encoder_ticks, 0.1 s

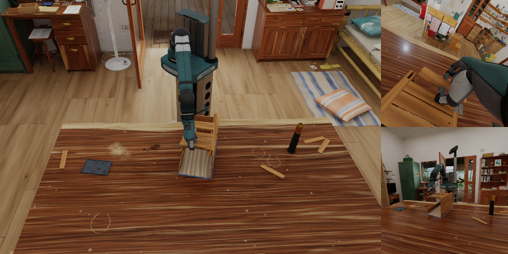R joints -46 51 68 22 22, 561 549 235, -12 21 -97, 88 47 -1, 13, tips 17 26 107, 19 62 108, 7 45 63. Torso joints 666. Base. Camera 1318 1153 1282, -56 -46 -69, -65 76 1
1530,2631,2818,2302,2304,13,17,26,107,19,62,108,7,45,63,666,0,0,2048

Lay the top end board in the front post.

1520,2641,2814,2294,2313,0,16,29,105,19,55,104,7,45,63,666,0,0,2048
